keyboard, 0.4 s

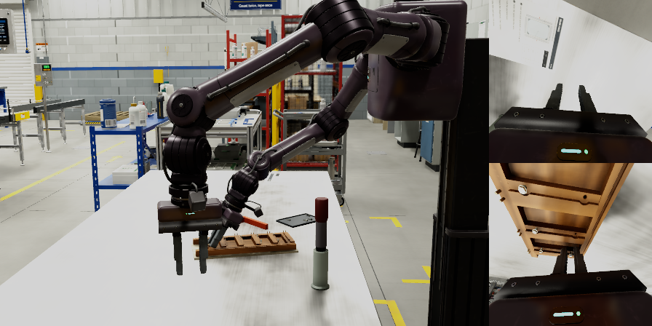R -102 537 1521, -48 87 -10, 37 10 -92, 12. L -100 360 891, 0 100 0, -98 0 -18, 31. Base. Camera 1336, 0 19 98, 100 1 0

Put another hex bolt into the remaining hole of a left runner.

R> d2 r11 w2 i1
